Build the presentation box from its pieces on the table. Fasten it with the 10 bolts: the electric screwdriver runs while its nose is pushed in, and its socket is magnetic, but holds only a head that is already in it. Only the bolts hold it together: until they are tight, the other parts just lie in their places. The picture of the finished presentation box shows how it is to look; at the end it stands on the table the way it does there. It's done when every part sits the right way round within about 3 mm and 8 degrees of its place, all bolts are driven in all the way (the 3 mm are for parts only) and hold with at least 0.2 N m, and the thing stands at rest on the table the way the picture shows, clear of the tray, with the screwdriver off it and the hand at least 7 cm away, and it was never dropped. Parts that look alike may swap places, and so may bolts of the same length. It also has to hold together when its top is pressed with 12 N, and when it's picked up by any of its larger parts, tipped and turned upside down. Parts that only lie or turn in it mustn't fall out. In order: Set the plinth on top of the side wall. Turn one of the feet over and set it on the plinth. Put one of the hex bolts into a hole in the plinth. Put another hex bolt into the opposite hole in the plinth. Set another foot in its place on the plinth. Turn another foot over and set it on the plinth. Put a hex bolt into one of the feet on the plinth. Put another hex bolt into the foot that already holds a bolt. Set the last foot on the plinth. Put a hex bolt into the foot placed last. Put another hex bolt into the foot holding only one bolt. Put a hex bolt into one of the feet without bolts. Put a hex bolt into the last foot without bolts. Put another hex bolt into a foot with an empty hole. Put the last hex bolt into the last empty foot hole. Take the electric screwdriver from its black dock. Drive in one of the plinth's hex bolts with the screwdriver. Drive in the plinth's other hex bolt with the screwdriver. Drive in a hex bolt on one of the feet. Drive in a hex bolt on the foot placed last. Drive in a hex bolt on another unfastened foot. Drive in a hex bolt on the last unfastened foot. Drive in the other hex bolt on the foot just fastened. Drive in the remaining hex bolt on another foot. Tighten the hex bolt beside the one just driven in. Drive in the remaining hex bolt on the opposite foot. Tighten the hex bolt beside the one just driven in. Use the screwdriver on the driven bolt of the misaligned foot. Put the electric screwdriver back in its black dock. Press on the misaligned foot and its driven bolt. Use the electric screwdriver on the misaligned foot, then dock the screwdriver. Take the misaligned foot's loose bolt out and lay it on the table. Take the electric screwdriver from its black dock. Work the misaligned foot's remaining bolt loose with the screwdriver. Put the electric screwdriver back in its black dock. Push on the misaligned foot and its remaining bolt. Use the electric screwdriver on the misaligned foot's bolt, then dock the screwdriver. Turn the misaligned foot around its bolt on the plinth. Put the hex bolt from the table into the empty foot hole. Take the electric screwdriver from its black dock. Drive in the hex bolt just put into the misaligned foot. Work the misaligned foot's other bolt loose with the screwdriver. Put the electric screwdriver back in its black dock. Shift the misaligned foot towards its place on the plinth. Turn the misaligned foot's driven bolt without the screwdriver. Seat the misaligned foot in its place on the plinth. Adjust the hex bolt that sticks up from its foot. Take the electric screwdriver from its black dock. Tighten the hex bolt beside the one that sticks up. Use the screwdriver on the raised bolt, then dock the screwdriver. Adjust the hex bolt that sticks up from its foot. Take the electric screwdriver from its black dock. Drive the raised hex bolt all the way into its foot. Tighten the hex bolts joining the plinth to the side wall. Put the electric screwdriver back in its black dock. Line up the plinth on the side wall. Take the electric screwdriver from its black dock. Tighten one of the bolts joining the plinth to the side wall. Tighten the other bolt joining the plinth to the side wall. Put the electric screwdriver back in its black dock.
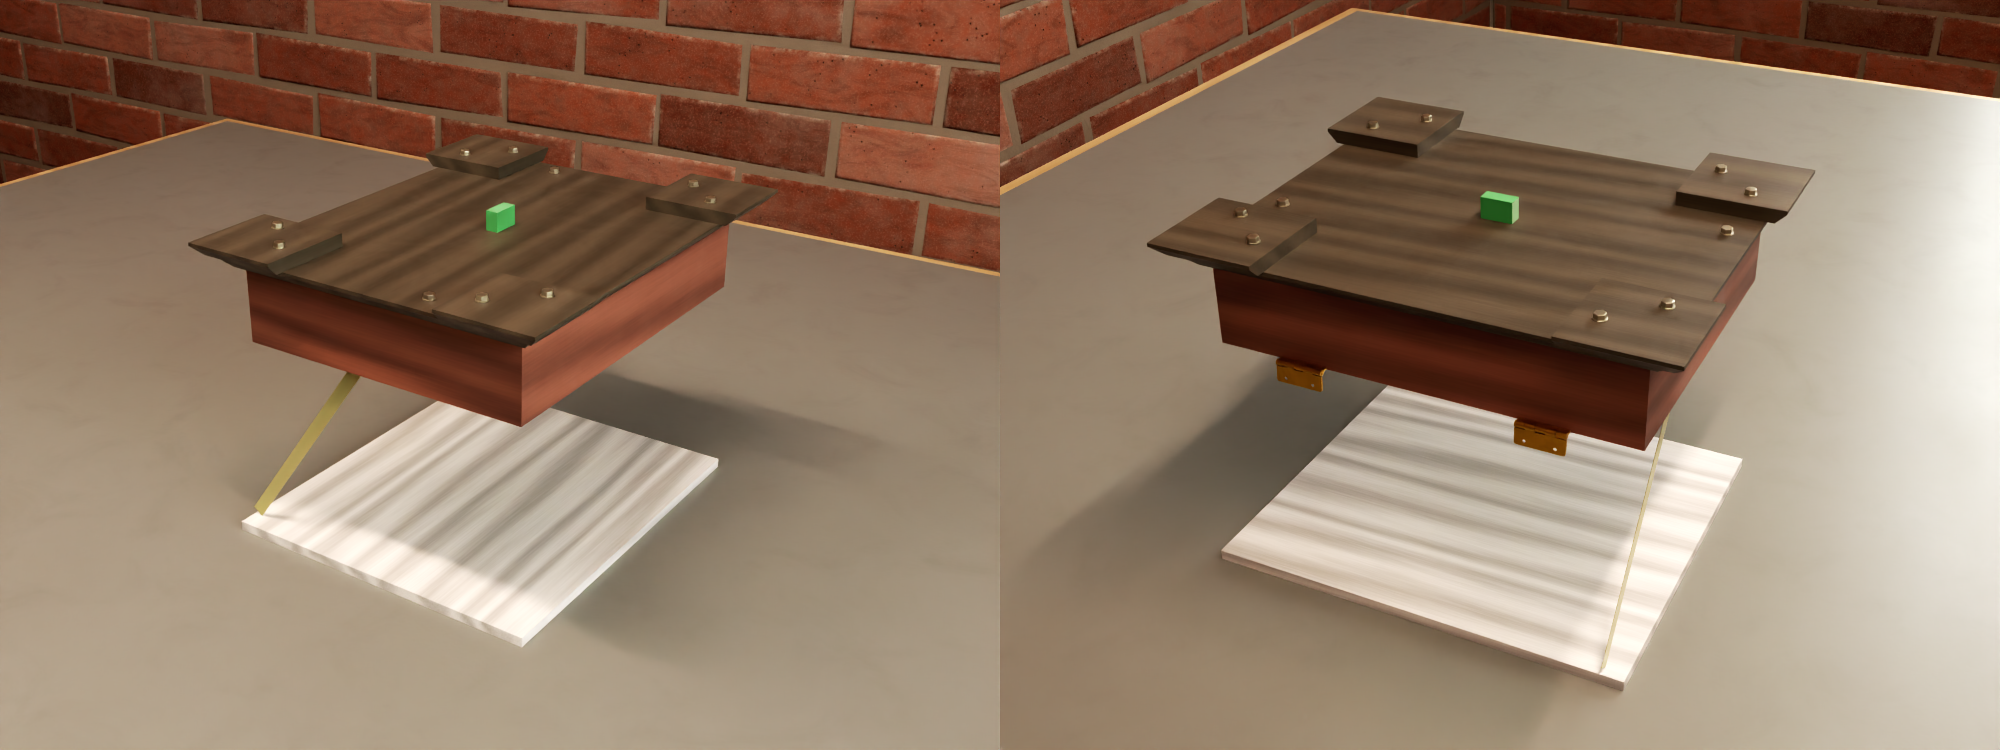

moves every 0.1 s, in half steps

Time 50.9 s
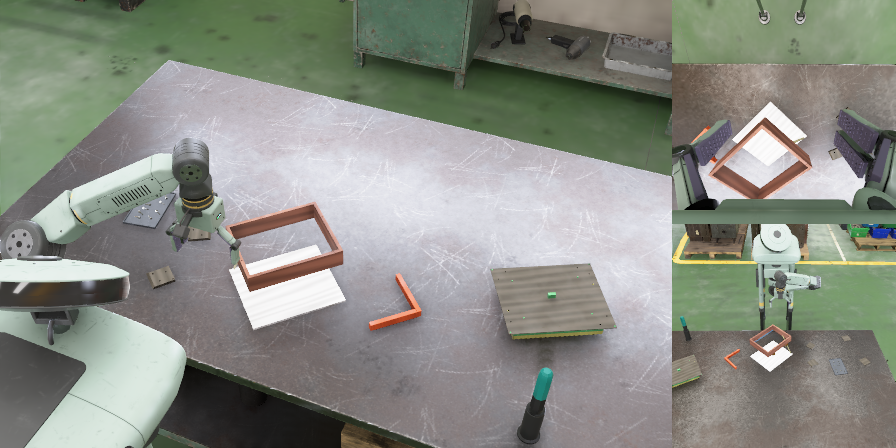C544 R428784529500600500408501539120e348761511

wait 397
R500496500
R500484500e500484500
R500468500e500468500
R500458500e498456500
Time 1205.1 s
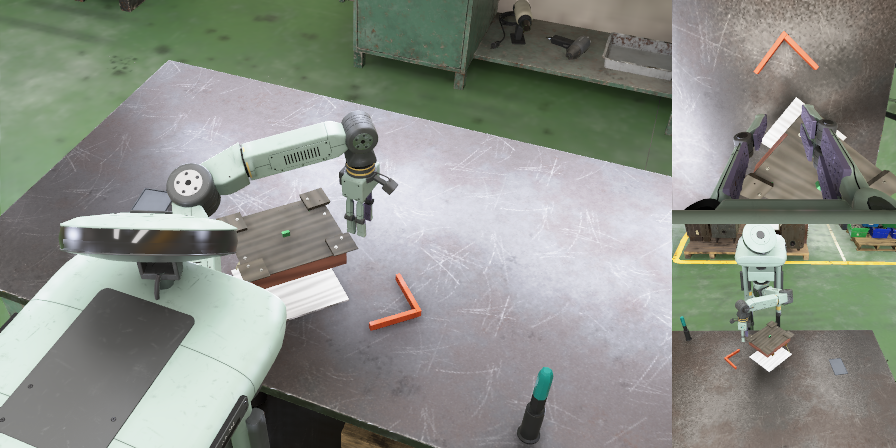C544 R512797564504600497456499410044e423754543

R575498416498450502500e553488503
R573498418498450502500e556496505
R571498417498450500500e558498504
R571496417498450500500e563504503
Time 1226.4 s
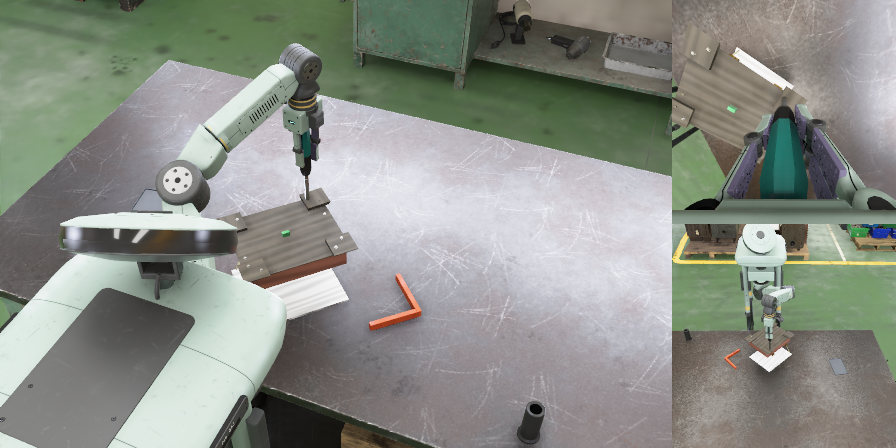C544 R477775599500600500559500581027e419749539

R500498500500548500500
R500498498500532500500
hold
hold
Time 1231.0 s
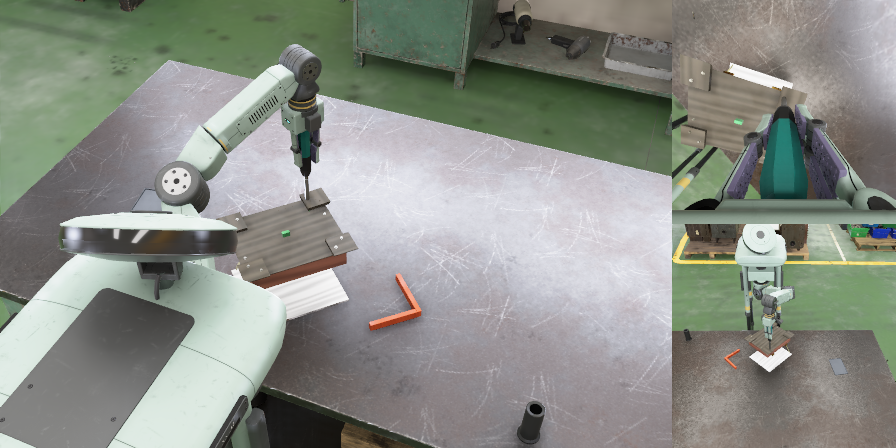C544 R477776599500600500576500565027e418750540

R500506500
R500490500
hold
hold
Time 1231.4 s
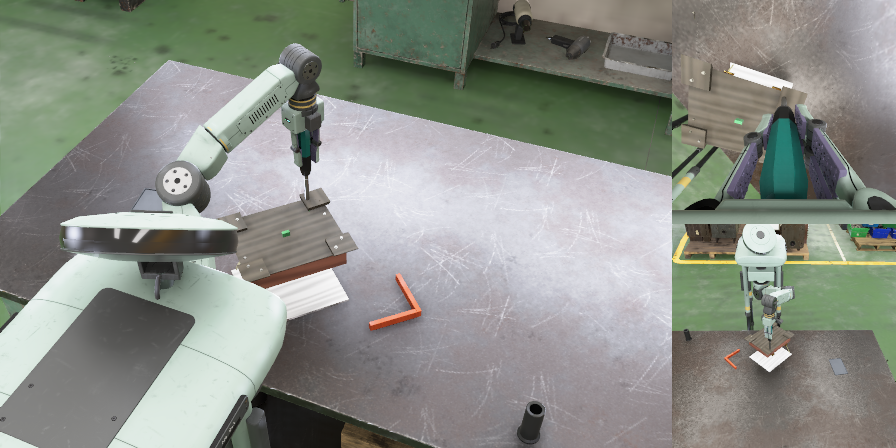C544 R477775599500600500576500565027e418749540

hold
hold
hold
hold
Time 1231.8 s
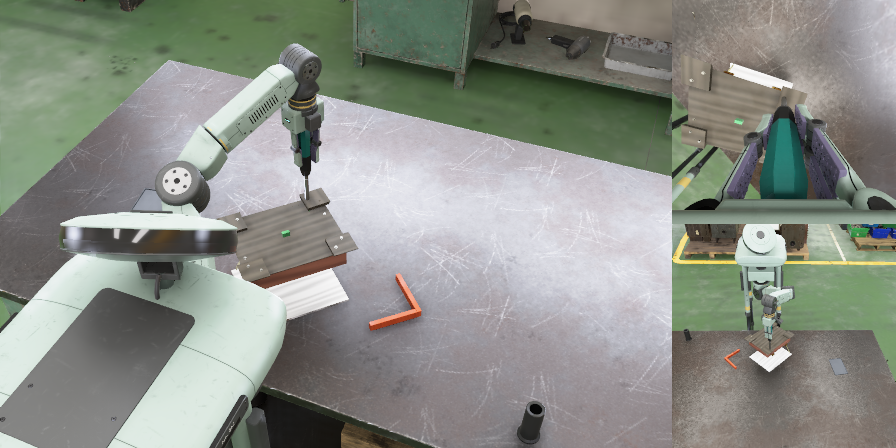C544 R477775599500600500576500565027e418749540

hold
hold
hold
hold
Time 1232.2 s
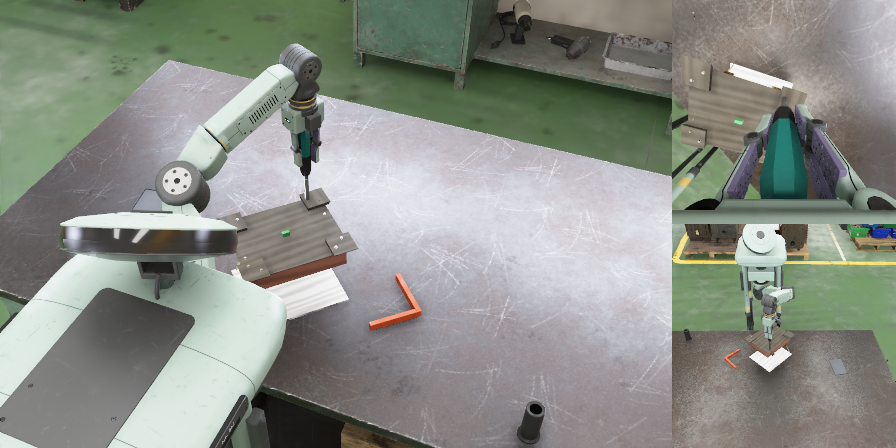C544 R477775599500600500576500565027e418749540

hold
hold
hold
hold
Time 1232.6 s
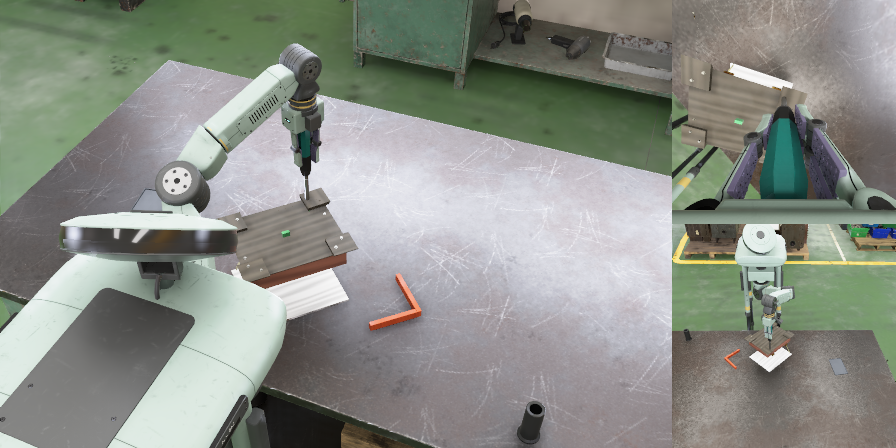C544 R477775599500600500576500565027e418749540

hold
hold
hold
hold
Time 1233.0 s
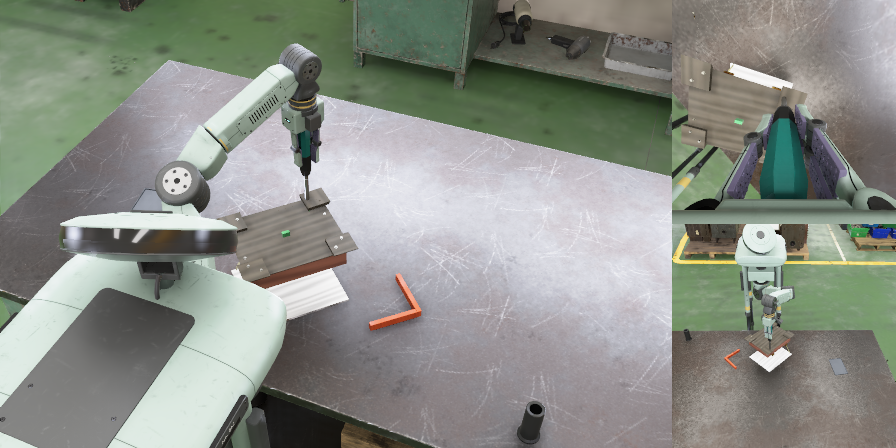C544 R477775599500600500576500565027e418749540

hold
hold
hold
hold
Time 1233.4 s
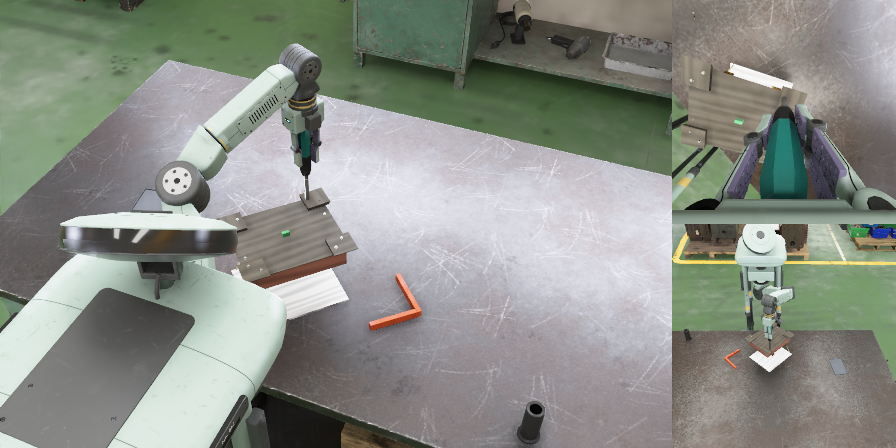C544 R477775599500600500576500565027e418749540

hold
hold
hold
hold
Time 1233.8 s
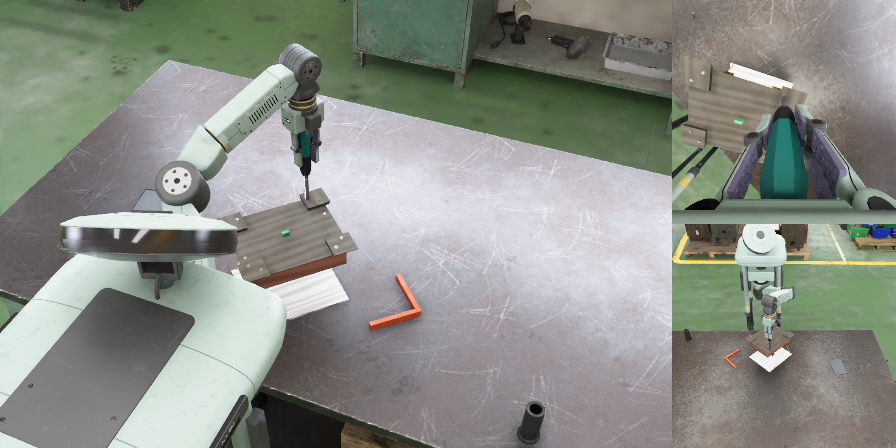C544 R477775599500600500576500565027e418749540

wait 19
R500500500
R500506500
R500512500
hold
hold
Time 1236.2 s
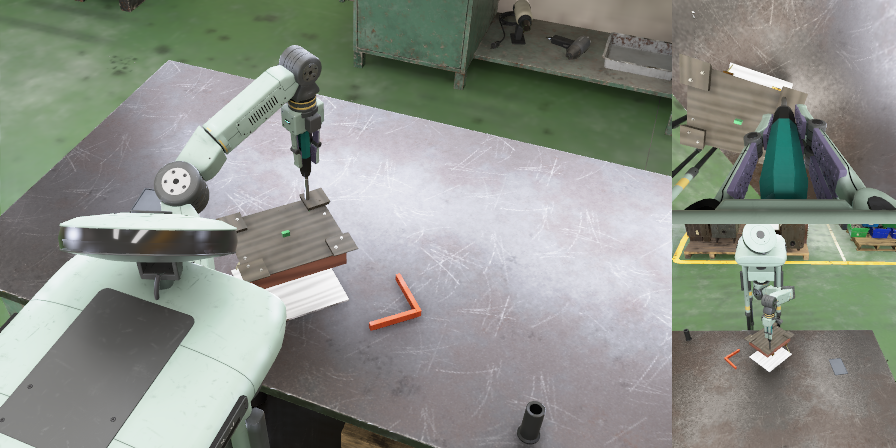C544 R477776599500600500575500566027e418750540

R500508500
hold
hold
hold
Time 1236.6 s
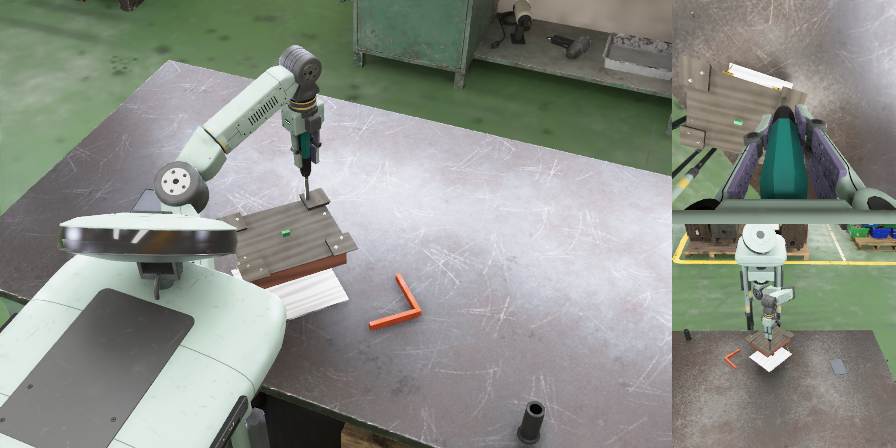C544 R477776599500600501576500565027e418750540

hold
hold
hold
R500504500
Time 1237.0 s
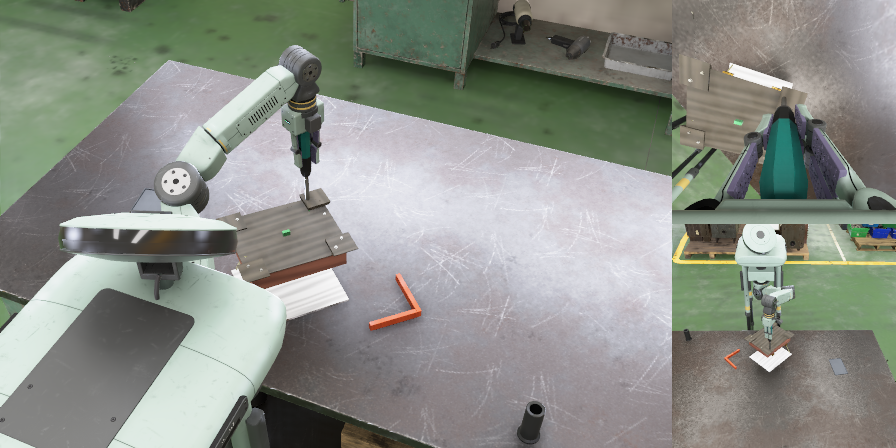C544 R477776599500600501576500565026e418750540

R500498500
R498494500
hold
hold
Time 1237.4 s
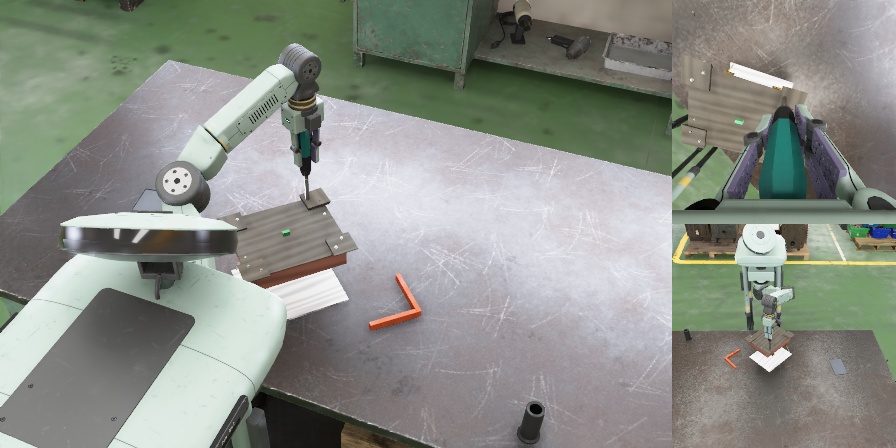C544 R476775599500600500576500565027e418749540

hold
hold
hold
hold
